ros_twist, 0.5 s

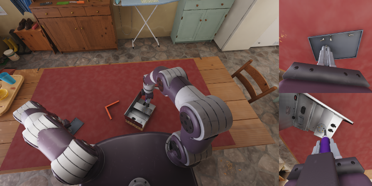R 434 -123 965, 1 -1 -100, 100 0 1, 31. L 335 502 776, -6 -4 -100, 53 -85 0, 2. Base. Camera 10 -7 1725, 53 -7 -84, -13 -99 0

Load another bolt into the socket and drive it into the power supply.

right_twist: {linear: {x: 0.000, y: -0.001, z: 0.018}, angular: {x: 0.00, y: 0.01, z: 0.05}}
right_gripper: {position: 0.021}
left_twist: {linear: {x: 0.000, y: 0.000, z: 0.000}, angular: {x: 0.00, y: 0.00, z: 0.00}}
left_gripper: {position: 0.000}
cmd_vel: {linear: {x: 0.000, y: 0.000}, angular: {z: 0.000}}
